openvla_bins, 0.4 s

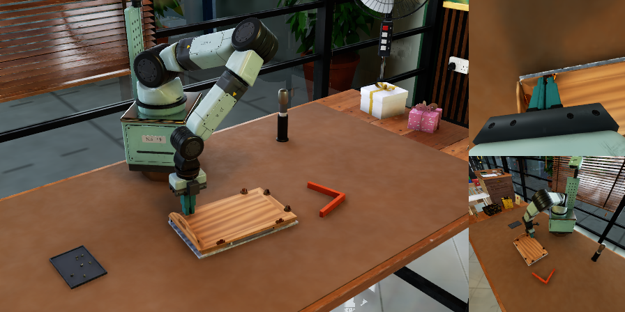R -134 154 1570, -3 85 52, 87 -23 43, 6. Camera 875, -2 -89 -45

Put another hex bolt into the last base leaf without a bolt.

128 128 128 129 128 128 54
